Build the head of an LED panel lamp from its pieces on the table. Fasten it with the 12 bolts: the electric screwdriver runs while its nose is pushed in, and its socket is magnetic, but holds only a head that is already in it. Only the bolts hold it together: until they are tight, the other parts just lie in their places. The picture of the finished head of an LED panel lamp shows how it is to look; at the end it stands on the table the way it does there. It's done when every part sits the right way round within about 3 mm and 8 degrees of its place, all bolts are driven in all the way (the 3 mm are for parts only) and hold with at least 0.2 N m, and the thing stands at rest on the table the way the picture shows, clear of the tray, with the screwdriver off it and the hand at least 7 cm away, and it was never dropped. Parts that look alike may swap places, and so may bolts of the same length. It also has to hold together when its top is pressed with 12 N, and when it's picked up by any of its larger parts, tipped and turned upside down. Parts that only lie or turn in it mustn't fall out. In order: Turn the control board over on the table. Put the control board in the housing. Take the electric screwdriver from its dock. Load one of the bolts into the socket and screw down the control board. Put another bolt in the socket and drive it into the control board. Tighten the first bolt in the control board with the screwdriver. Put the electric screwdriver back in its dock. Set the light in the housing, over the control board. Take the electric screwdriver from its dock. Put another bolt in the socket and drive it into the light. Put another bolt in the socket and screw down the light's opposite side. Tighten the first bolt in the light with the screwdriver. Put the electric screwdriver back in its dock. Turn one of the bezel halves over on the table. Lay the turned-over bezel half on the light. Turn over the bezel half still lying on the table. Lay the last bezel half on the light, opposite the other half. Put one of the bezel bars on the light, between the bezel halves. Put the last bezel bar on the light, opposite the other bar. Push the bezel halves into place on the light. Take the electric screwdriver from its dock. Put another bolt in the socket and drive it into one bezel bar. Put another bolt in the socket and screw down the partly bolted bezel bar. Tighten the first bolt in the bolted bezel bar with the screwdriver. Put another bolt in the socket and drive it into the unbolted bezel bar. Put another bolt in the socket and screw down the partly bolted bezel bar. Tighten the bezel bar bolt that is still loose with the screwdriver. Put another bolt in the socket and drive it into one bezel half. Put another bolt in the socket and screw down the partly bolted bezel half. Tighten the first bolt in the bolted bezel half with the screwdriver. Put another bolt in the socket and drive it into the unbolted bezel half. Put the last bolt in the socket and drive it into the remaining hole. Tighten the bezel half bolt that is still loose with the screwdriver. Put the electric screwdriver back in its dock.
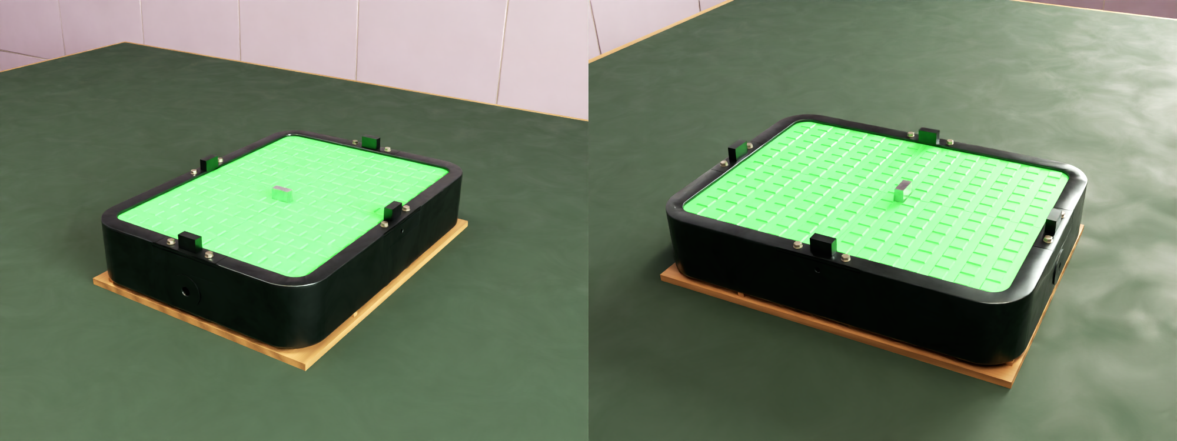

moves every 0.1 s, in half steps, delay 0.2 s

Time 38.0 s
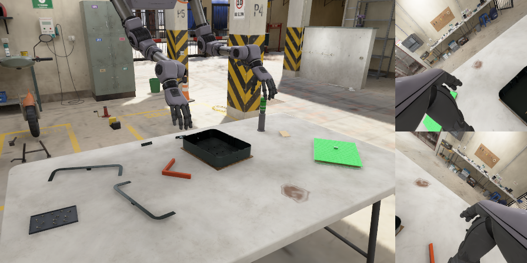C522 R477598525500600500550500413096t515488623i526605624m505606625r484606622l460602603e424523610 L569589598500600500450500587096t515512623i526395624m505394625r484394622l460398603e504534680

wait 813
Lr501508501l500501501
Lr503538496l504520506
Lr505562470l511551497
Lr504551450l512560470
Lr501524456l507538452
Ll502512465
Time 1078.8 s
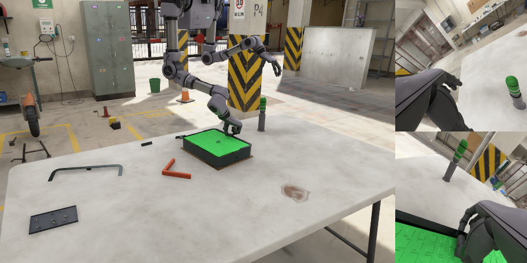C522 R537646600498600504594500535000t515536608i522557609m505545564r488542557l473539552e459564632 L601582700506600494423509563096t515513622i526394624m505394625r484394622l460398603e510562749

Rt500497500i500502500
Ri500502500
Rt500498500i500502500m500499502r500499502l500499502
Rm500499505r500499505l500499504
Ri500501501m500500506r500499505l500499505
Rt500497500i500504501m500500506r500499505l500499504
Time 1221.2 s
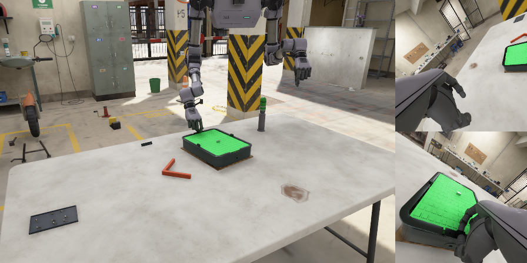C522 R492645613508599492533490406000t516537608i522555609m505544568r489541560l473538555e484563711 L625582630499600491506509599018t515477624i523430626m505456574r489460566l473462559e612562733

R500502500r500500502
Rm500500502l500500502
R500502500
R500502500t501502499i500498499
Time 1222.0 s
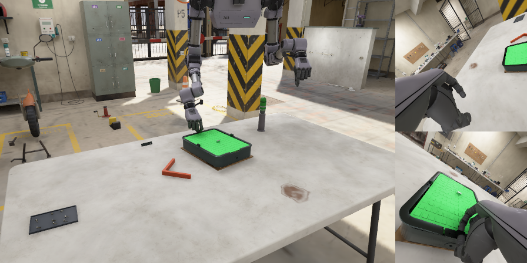C522 R492646613508599492533490406000t516537608i522556609m505544570r489541562l473538556e484563710 L625582630499600491506509599018t515477624i523430626m505456574r489460566l473462559e612562733

Rm500500498r500500499
hold
Rt500501499i500498499m500501500
Ri500499499m500500501r500500501l500500501
Rm500500502
Ri500498499r500500502
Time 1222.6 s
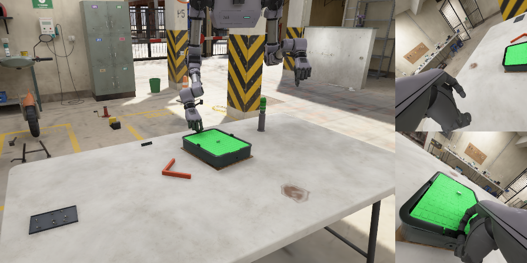C522 R492646613508599492533490406000t516537608i522555609m505544568r489541561l473538555e484563710 L625582630499600491506509599018t515477624i523430626m505456574r489460566l473462559e612562733

Rt501503499i500497499r500500501
Rt501504498i500496498m500500498r500500498l500500499
Rm500500497l500501498
Rt501504499m500500497r500500497
Rt501503499r500501498l500501498
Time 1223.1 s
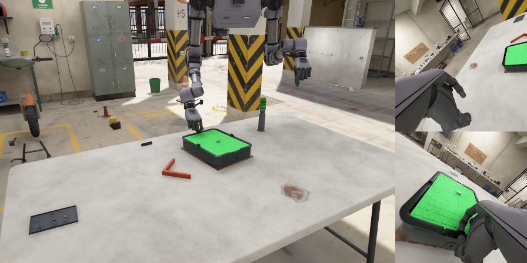C522 R492646613508599492533490406000t516537608i522555609m505544569r489541561l473538555e484563710 L625582630499600491506509599018t515477624i523430626m505456574r489460566l473462559e612562733

Rl500500499
Ri500497499
hold
Rr500500501l500500501
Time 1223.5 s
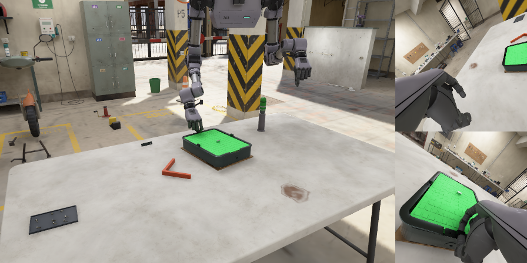C522 R492646613508599492533490406000t516537608i522555609m505544567r488542559l473539553e484563710 L625582630499600491506509599018t515477624i523430626m505456574r489460566l473462559e612562733

Rt501502499i500498499m500500501
Rr500499502
Rm500500502l500499501
Rt500502500m500500502
Rr500500501l500499501
Rm500500501l500500501
Ri500499499m500500501r500500501
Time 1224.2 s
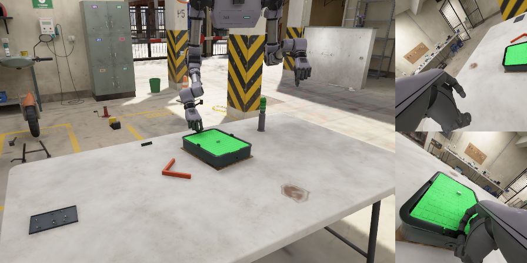C522 R492646613508599492533490406000t516537608i522555609m505544569r489541561l473538555e484563710 L625582630499600491506509599018t515477624i523430626m505456574r489460566l473462559e612562733

Rt501501499l500500501
Rm500500501r500500501
Ri500498499
Rt501503499i500497499
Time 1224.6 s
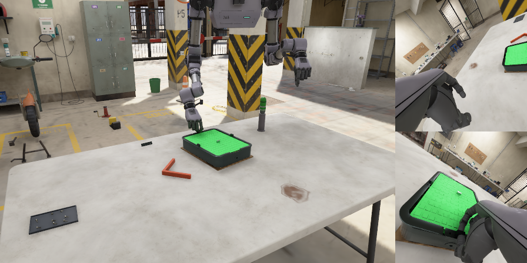C522 R492646613508599492533490406000t516537608i522556609m505544570r489541562l473538556e484563710 L625582630499600491506509599018t515477624i523430626m505456574r489460566l473462559e612562733

Rt501504499i500496498m500500498r500500498l500500499
Rm500500497r500500497l500500498
Rm500500497
Rt500503499m500500498r500501498l500501498
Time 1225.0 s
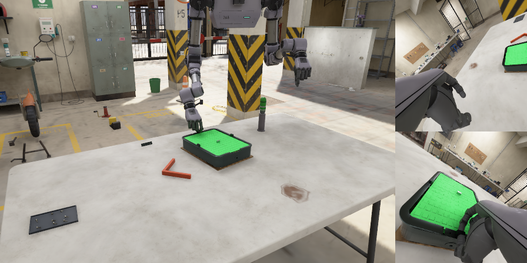C522 R492646613508599492533490406000t516537608i522555609m505544569r489541561l473538556e484563710 L625582630499600491506509599018t515477624i523430626m505456574r489460566l473462559e612562733

Ri500497499
Rt500502499i500498499r500500501
Rm500500501l500500501
Rm500500502
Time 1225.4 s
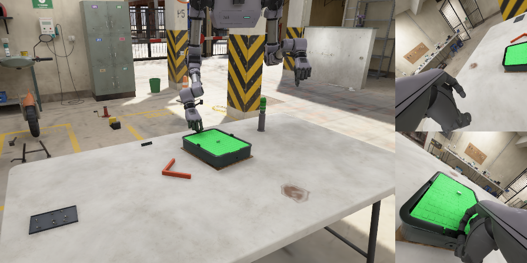C522 R492646613508599492533490406000t515537608i522555609m505544567r488542559l473539553e484563710 L625582630499600491506509599018t515477624i523430626m505456574r489460566l473462559e612562733

Rr500500501l500499502
Rm500500502r500500502
hold
hold
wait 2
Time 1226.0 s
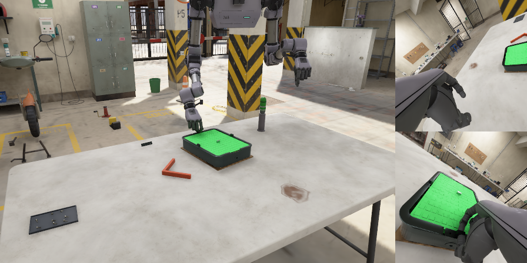C522 R492646613508599492533490406000t515537608i522555609m505544570r488541562l473538556e484563710 L625582630499600491506509599018t515477624i523430626m505456574r489460566l473462559e612562733

Rt500501500i500499500
Rt501500500i500499500
Rt500499500i500501500
Rt500499500
Rt500499500i500501500
Rt500498500i500502500
Rt500496500i500503500
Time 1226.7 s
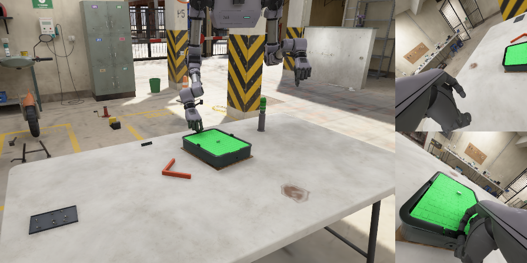C522 R492646613508599492533490406000t515536608i522557610m505544570r488541562l473538556e484563710 L625582630499600491506509599018t515477624i523430626m505456574r489460566l473462559e612562733

hold
Rt500497500
hold
Rt500497500i500503500m500500501r500500501l500500501
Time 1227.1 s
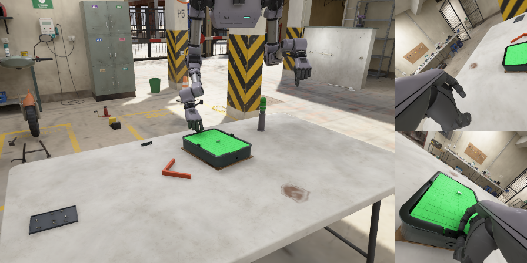C522 R492646613508599492533490406005t515532608i522560610m505544570r488541562l473538556e484563710 L625582630499600491506509599018t515477624i523430626m505456574r489460566l473462559e612562733

Rt500499500m500500503r500499502l500500502
Rm500500503r500499503l500500503
Rm500500503
R500498500r500500502
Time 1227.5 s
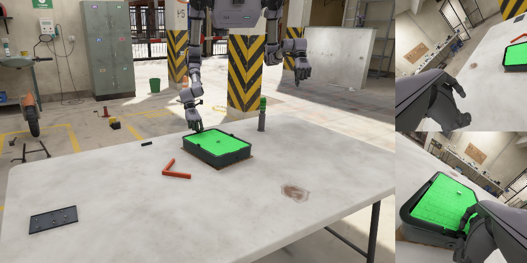C522 R492646613508599492533490406008t515530608i522562610m505544572r489540565l473538558e484563710 L625582630499600491506509599018t515477624i523430626m505456574r489460566l473462559e612562733

R500494500
R500486500l500499501
R500476502
R498470501
R498468500
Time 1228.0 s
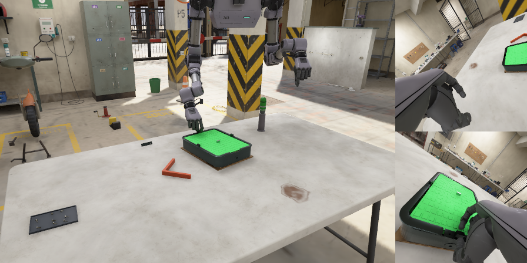C522 R492644613508599492533490406008t515530608i522562610m505544574r489540566l473538559e484563712 L625582630499600491506509599018t515477624i523430626m505456574r489460566l473462559e612562732

R498476500
R500488500
hold
hold
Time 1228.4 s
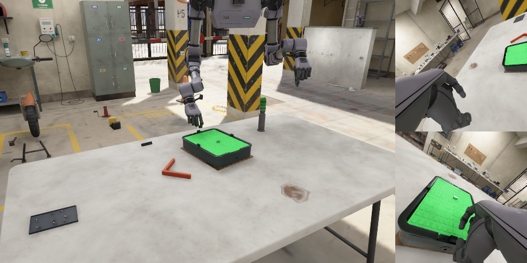C522 R492638613507599492533490406008t515531608i522562610m505544574r489540566l473537560e483563714 L625582630499600491506509599018t515477624i523430626m505456574r489460566l473462559e612562732

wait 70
Rt500496505i501505507
Rt499484514i501519515
Rt500471516i503533515
Rt500466509i503533506
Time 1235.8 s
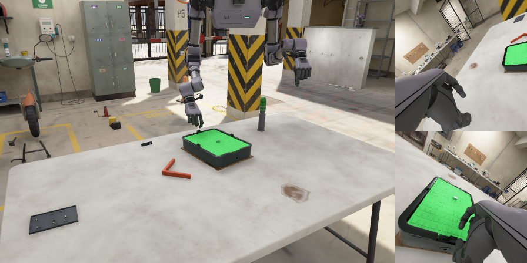C522 R492638613508599492533490406018t515525615i523571619m505544574r489540566l473537560e483563714 L625582630499600491506509599018t515477624i523430626m505456574r489460566l473462559e612562733

Rt501475501i502518499
Rt500487498i501508498
Rt500495498
hold
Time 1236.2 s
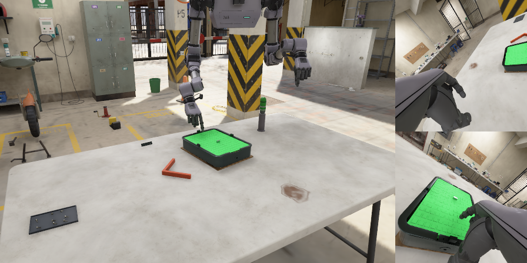C522 R492638613508599492533490406068t515490624i526603625m505544574r489540566l473537560e483563714 L625582630499600491506509599018t515477624i523430626m505456574r489460566l473462559e612562733

hold
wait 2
R498498500t500502501i500498500
R493496496500502500500t500501501i500497501
R481490493502506499500t500505501i500499500
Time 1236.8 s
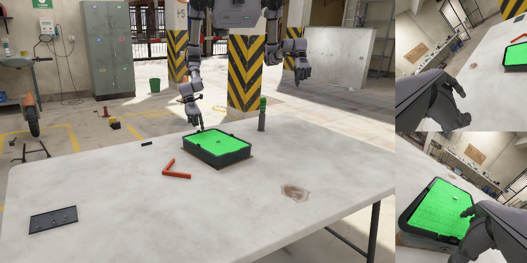C522 R492638613508599492533490406071t515488623i526605625m505544574r489540566l473537560e483563714 L625582630499600491506509599018t515477624i523430626m505456574r489460566l473462559e612562733

R462480489507510498500t500504501i500497501
R442470486509514496500t500504501i500495501
R424460482512520495500t500507502i499490502m500500497r500500497l500500498
R416458482514526495500t500505501i500494501l500500497
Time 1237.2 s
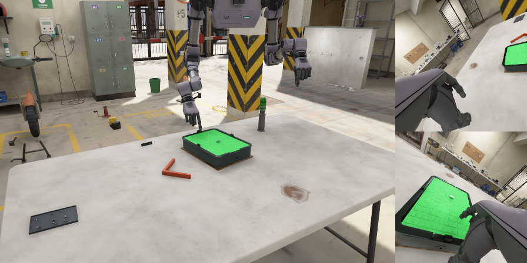C522 R486635611509599495528493404064t515493624i525601626m505544574r489540566l473537560e477562713 L625582630499600491506509599018t515477624i523430626m505456574r489460566l473462559e612562733

R409460484515530497500t500505501i500496501m500500497r500500497
R410466488515532499500t500501500m500500497r500500497l500500497
R417476494512534501500t500502500i500498500m500500497r500500497
R428486499510534502500t499500500i500500499m500500497r500500497l500500498
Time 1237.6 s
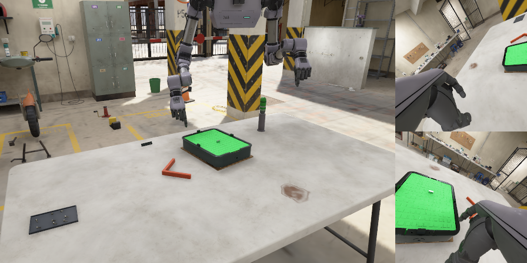C522 R468626608512599503508502400054t515499626i525593627m505544570r489540563l473537557e463558710 L625582630499600491506509599018t515477624i523430626m505456574r489460566l473462559e612562733

R435496505510536502500t500501500i500499500m500500497r500501498l500501498
R442506511507536504500m500501498r500501498
R451514515504536507500t500502500i500498500r500501499l500501499
R458522521504536507500t500500499i500500499l500501499
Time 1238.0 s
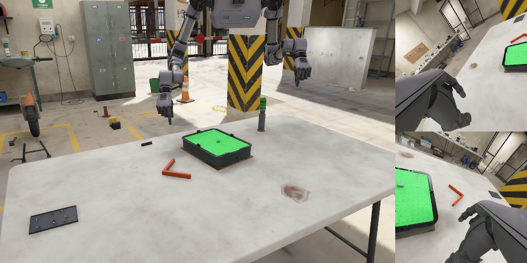C522 R452624609513599507482510402052t515501626i525592627m505544566r488541559l473538554e456556709 L624582630499600491506509599018t515477624i523430626m505456574r489460566l473462559e612562733

R463528524502536507500t500501500i500499500
R467532525500536508500 L500498500
R471534526500536508500t500503500i500497500
R474538529500538508500t500501500i500499500
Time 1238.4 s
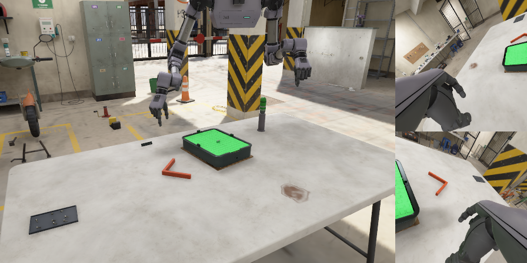C522 R443629613510599507456511411051t515502626i524591627m505545566r488542558l473539553e458556711 L625582630499600491506509599018t515477624i523430626m505456574r489460566l473462559e612562733

R476538529500538508500t500502500i500499500
R481540528498536508500t500500499
R481542528498536508500t500501500
R482544531496536507500t500499500
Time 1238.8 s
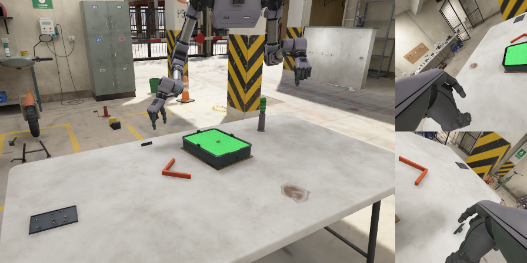C522 R438637619506600505433508426048t515504626i524589627m505545566r488542558l473539553e463558712 L625582630499600491506509599018t515477624i523430626m505456574r489460566l473462559e612562732

R484542531497534505500t500502500i500498499m500500499
R487540530497532505500r500500499
R488534524497528505500l500501500
R491526518497522503500t500504500i500497500
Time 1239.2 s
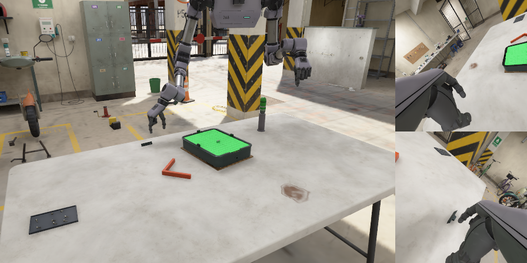C522 R434646626503600502416503446046t515505625i524587627m505545565r488542558l473539553e467560710 L625582630500600491506509599018t515477624i523430626m505456574r489460566l473462559e612562732

R495514511500512502500t500504500i500496500
Rt500504500i500496500r500501500
Rt500504499i500496499l500500499
Rt500504499i500496499
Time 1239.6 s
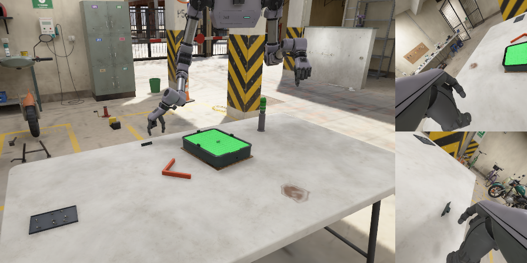C522 R432651629501600500410501457040t516509625i524584626m505545565r488542557l472540553e469561709 L625582630499600491506509599018t515477624i523430626m505456574r489460566l473462559e612562732

Rt500505499i500495499
Rt500507500i500494500
Rt500506500i500494500 B501499500
Rt500506499i500494499 B507494500
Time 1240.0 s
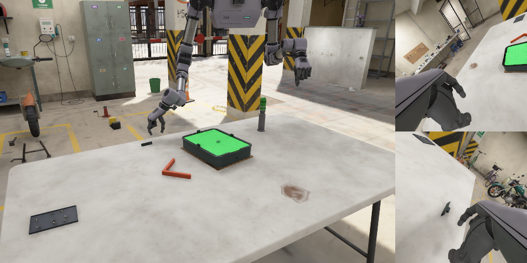C522 R432650629501600500410501457030t516516624i523577625m505545565r488543557l472540552e469561709 L625582630499600491506509599018t515477624i523430626m505456574r489460566l473462559e612562732

Rt500506499i500494499 B519484500
Rt500506499i500495499 B530475500
Ri500496500 B535471501
Rt500504500i500497500 B532473501
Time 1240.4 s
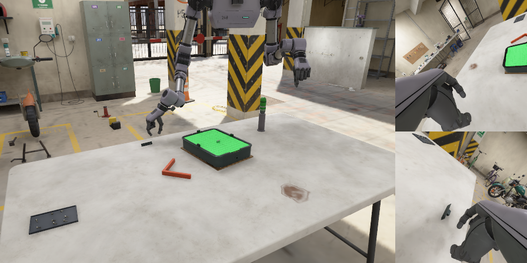C522 R427650622501600500410501457018t516524624i522569624m505545565r488543557l472540552e464561701 L620582622499600491506509599018t515477624i523430626m505456574r489460566l473462559e607562725

Rt500503500i500497500 B522481500
Rt500503500i500497500 B509492500
Rt499496501i500503501m500499509r500497507l501498507
Rr500498508
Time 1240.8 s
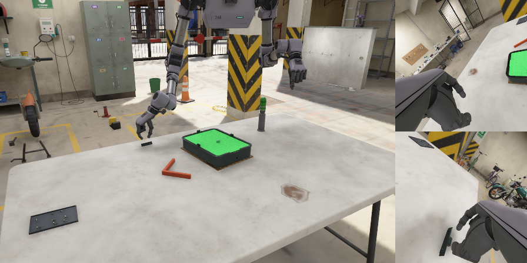C522 R419650609501600500410500457012t516528623i522565624m505545565r488543557l472540552e457561690 L612582611499600491506509599018t515477624i523430626m505456574r489460566l473462559e599562714

Rm500500507r500498507
Rr500500503l500500502 L499500498
Rm500500501
Rl500500501
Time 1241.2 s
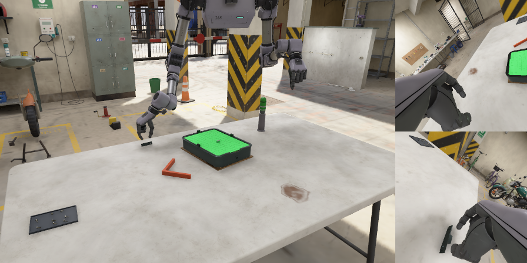C522 R420650611501600500410501457018t515523624i522569625m505544574r489540566l473538559e457561691 L613582612499600491506509599018t515477624i523430626m505456574r489460566l473462559e600562715

hold
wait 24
R500504500
R498510501
R496518501
